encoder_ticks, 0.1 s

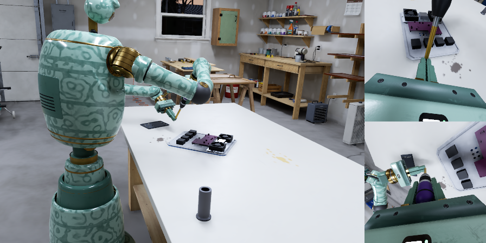R joints 64 46 -49 100 121 -103 -99, 508 -179 206, 3 50 -87, -7 -86 -50, 32. L joints 59 11 -66 67 114 -61 132, 513 -96 83, -6 -82 -56, -100 8 0, 2. Torso joints 306. Base. Camera -716 -1223 557, 72 63 -28, 66 -75 4
2781,2570,1487,3184,3430,878,922,32,2720,2176,1293,2813,3345,1351,3553,2,306,0,0,2048

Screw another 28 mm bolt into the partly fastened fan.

2791,2575,1471,3184,3431,892,915,0,2720,2176,1295,2814,3347,1352,3551,0,306,0,0,2048
